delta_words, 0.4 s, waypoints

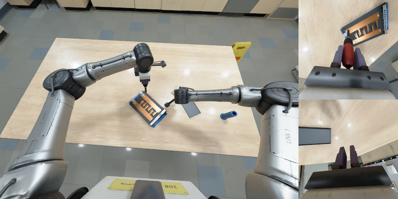R 203 619 286, 22 85 48, -76 -16 62, 13. L -26 491 315, -1 100 0, 10 0 -99, 29. Base. Camera 733, 0 93 36, 100 0 0

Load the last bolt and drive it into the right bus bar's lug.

R right 92 up 25 near 2 tipnear 16 cw 9 tipleft 11 L left 24 down 24 near 2 tipaway 0 close 29 B500500500
